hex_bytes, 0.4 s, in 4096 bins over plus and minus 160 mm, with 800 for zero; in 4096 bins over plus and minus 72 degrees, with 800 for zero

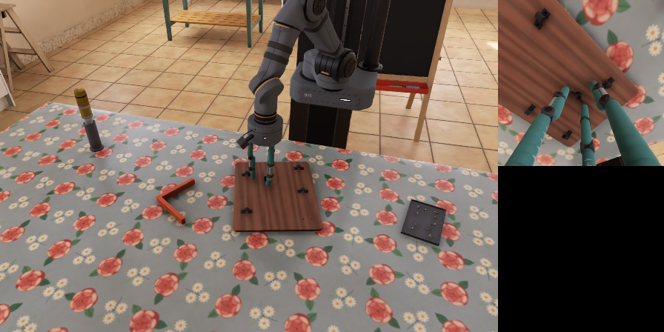R 37 736 926, -1 100 -1, -100 -1 7, 50. Base. Camera 766, -1 60 80, 100 1 0

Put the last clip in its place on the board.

800800800800800800BA9800800800
